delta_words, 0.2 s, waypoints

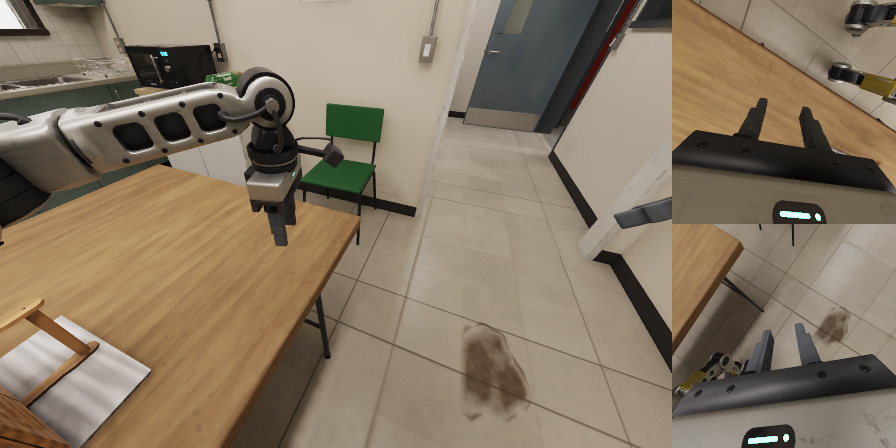R 392 186 252, -21 82 53, 93 0 37, 31. L -89 274 330, -1 100 0, -12 0 -99, 46. Base. Camera 476, 0 62 78, 100 0 0

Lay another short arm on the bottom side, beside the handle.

R left 8 away 9 ccw 1 L left 10 near 1 ccw 1 B491500454
